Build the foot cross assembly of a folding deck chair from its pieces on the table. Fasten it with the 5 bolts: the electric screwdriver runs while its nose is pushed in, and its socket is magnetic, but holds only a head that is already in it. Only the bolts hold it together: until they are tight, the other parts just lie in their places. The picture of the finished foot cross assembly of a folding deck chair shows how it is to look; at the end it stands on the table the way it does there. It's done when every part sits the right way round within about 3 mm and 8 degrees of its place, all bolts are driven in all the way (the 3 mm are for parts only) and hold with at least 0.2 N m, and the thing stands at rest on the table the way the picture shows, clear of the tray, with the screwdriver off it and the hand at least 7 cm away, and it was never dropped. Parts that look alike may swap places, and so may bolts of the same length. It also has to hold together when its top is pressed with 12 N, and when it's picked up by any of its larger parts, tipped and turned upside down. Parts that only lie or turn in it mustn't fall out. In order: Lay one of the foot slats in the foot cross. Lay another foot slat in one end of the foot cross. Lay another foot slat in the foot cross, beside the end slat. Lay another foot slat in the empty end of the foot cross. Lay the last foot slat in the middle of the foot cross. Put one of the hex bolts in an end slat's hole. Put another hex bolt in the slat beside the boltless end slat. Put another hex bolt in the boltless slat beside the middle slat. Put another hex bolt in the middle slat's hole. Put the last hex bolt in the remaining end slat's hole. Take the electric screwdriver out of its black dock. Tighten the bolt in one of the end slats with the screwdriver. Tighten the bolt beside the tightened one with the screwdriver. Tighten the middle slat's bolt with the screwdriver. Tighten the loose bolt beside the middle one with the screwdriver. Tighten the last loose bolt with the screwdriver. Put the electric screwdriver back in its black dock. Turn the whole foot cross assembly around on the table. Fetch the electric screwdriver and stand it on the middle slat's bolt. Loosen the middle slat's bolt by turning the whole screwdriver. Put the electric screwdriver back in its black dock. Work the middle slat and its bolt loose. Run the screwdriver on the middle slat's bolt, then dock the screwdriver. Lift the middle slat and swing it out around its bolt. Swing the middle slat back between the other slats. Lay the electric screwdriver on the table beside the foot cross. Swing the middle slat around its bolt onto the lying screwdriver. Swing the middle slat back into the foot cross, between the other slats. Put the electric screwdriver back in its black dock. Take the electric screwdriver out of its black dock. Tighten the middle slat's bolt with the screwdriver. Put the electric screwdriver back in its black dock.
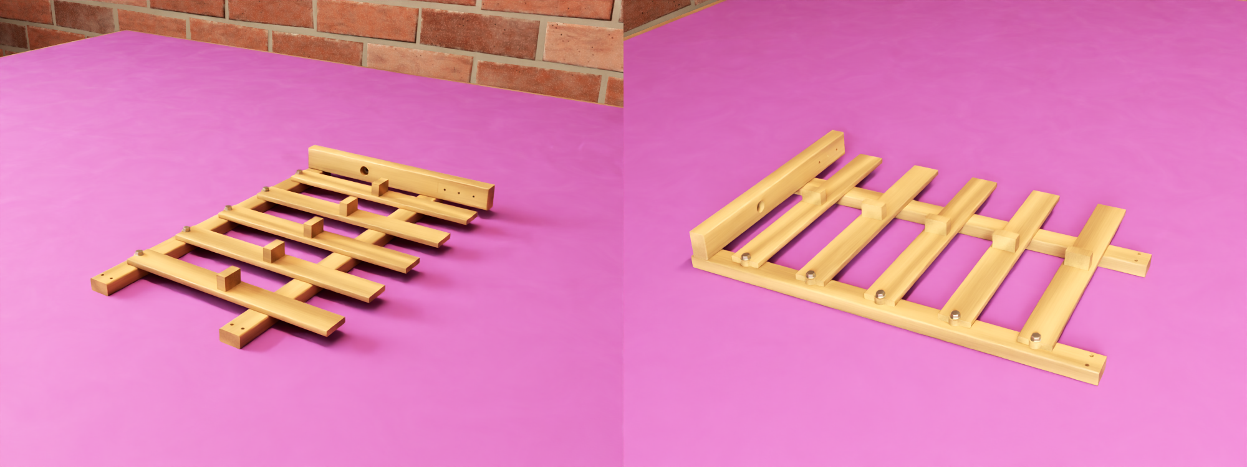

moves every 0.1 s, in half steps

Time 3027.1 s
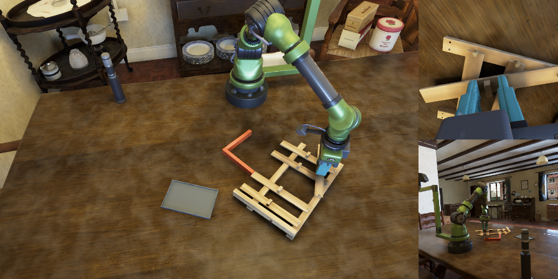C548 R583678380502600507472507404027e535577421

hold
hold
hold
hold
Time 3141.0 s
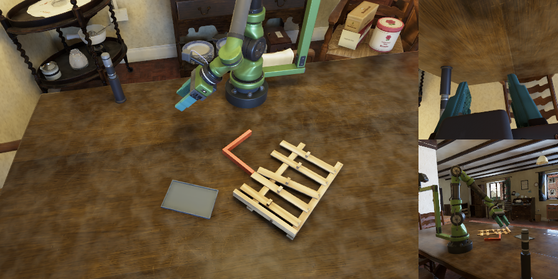C548 R473645427429570507497506400052e537552476

R413486562498518518500
R413484565499518517500
R413482568499520517500
R413482565501520518500
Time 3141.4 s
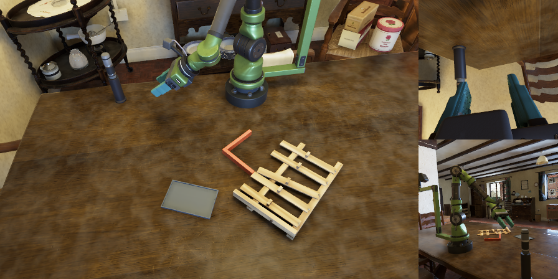C548 R454642442422561517482504402052e534552475

R413484562502518517500
R412484561504518519500
R412484561504520519500e457508466
R413480562504520519500
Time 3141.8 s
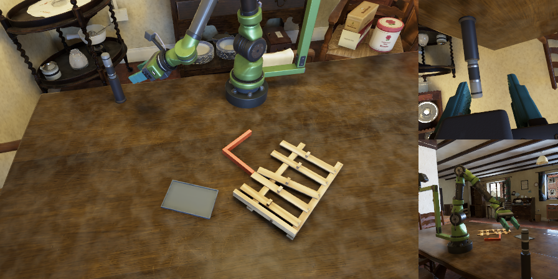C548 R435639455419550529467502406052e525553470

R406476566505520520500
R407478565506520519500e451518456
R416482556507518516500
R426484550505514514500e455522457
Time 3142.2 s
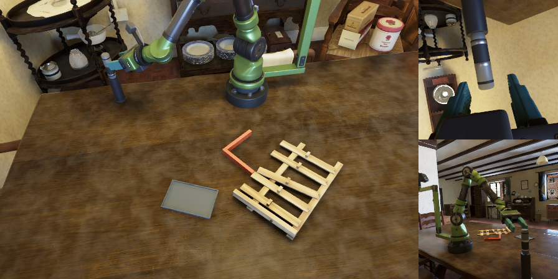C548 R416634469418538543453501412052e514557461

R442488543505512512500
R458496528505508509500
R474508516503506506500e476518471
R488520505
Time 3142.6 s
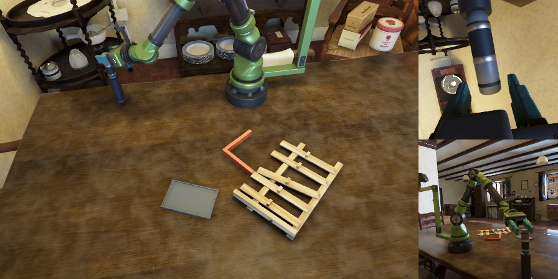C548 R406634477420532551447500415052e507561455

R496530498
R499536499
R501536499
R501530499
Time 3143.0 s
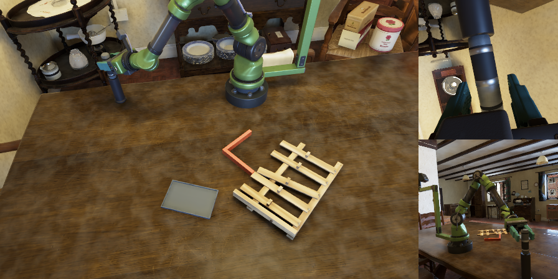C548 R406641477420531551447500415052e503565450

R500522500
R500512500
R500506500
hold
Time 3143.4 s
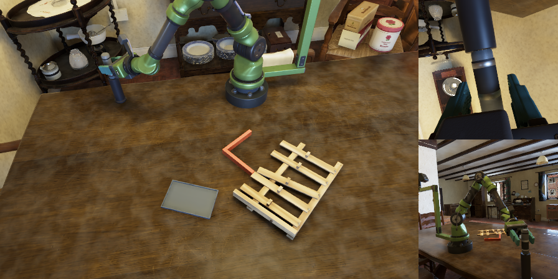C548 R406644477420531551447500415052e501566449

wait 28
R500500500500500500460
R500500500500500500460
R500500500500500500460
hold
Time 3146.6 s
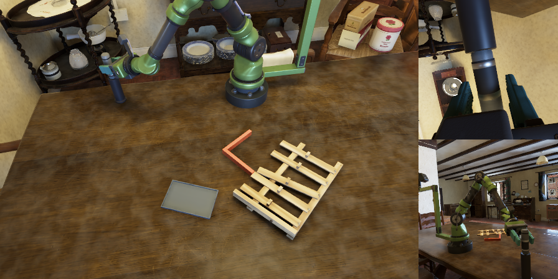C548 R406644477420531551447500415047e501566449

R500500500500500500460
R500500500500500500468
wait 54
R500496500
R500490500
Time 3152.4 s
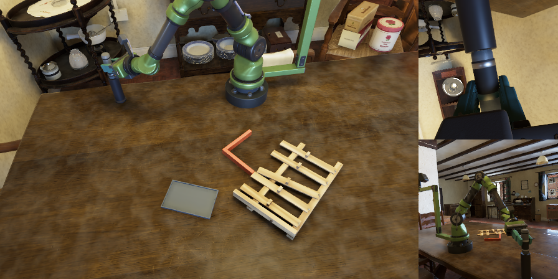C548 R406644477420531550447500415030e501566449

R501468501
R501446501
R500430500
R499424501501500501500
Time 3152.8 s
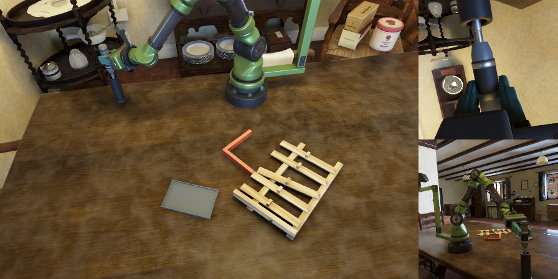C548 R406634477420532550447500415030e508561454

R498424504
R500428503
R506444497500502500500
R515462489499504499500
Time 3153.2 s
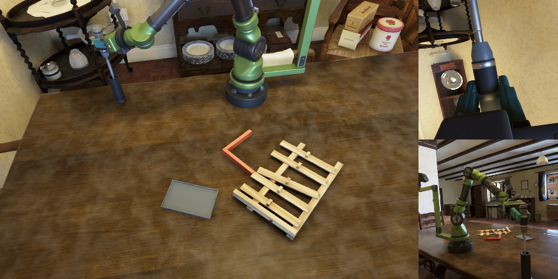C548 R406619477420531551446500416030e515557461

R533486477495508494500
R552504465493514490500
R570518452491520487500
R583526442488522484500
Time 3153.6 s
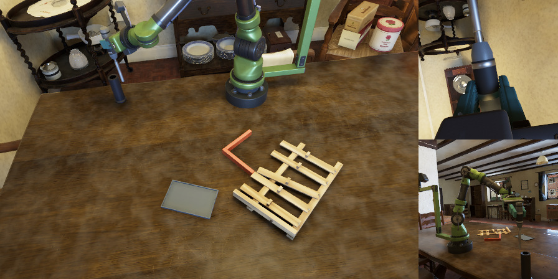C548 R417619470428540557438500421030e520555462

R590530441486524483500
R588530442485524484500
R590528441484524485500
R591526440484524485500
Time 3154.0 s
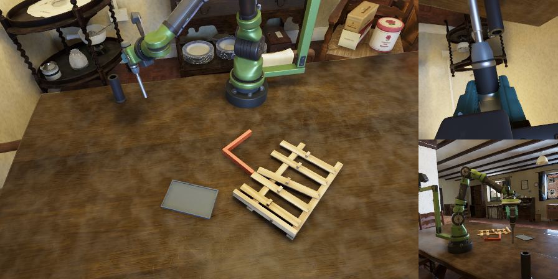C548 R437625457444555562425500433030e523555461

R591526440485524487500
R593528438483524488500
R593528438482524489500
R591528440482526489500
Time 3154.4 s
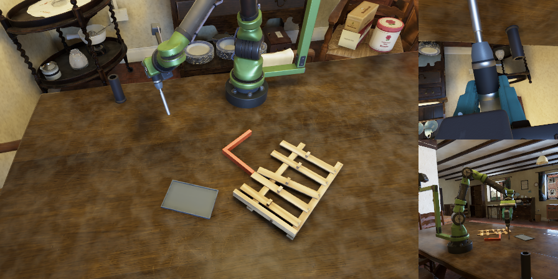C548 R457631443461567563415500447030e525555458

R591528437482526489500
R593528435481524491500
R593528435479524492500
R593528438479524492500
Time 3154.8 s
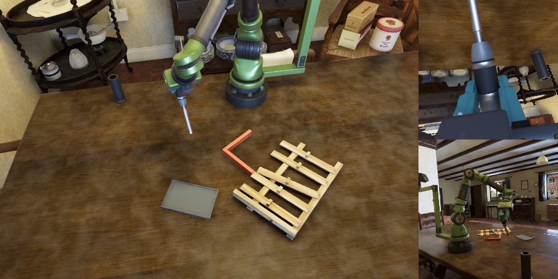C548 R478637429478579558407500464030e527556455

R591528437479524492500
R589528434480524494500
R586528434479526495500
R587530435477526496500
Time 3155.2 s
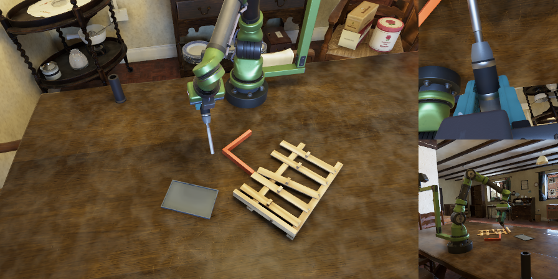C548 R498643415491588547402500481030e529557452

R587530435477524496500
R587528435479524498500
R587526435477526499500
R587524435477526499500
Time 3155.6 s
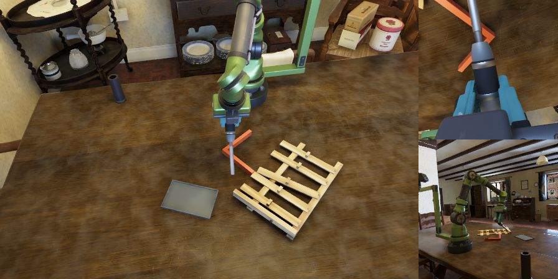C548 R517649401500594533400500499030e532558449

R587524435477524502500
R586526434479524503500
R587526432477526502500
R587524432477526502500
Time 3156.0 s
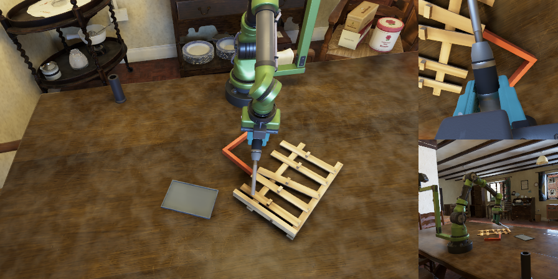C548 R536655386503598517401500517030e536560444

R586522431477524505500
R584524432479524506500
R586526434479524506500
R584526435477524508500
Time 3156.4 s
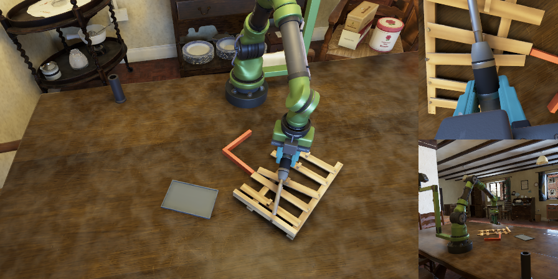C548 R555660372500600501406500534030e544564438

R582524435478526509500
R580522433478526509500
R580524433480524511500
R580526433480524511500
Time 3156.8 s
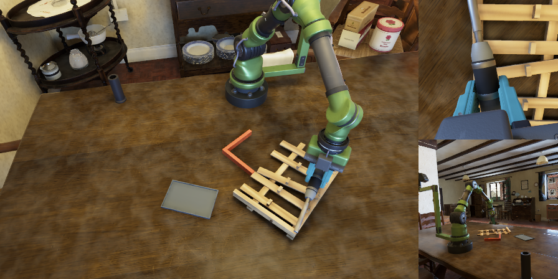C548 R573665358492599487414499551030e557572431

R576532438480522511500
R567540446483520511500
R550546459488516508500
R532546473491510505500
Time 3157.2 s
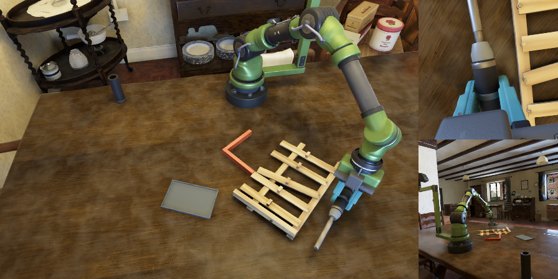C548 R588674346482596479422499563030e571586425

R515538484494506503500
R506528492
R503518497
R500510500499500501500
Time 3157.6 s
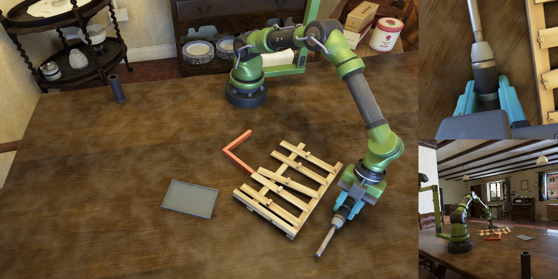C548 R590680344480595477424500565030e574592422

hold
R500500500
hold
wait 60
R499500501
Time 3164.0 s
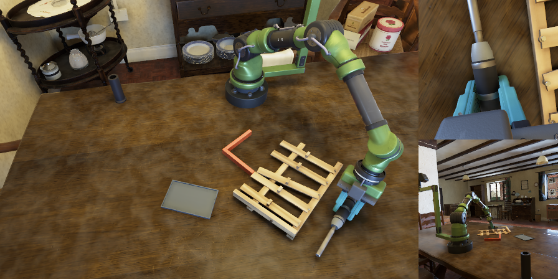C548 R590681344480595476424500565030e574592422

R499502501
R500502500
R500504500
R500504500
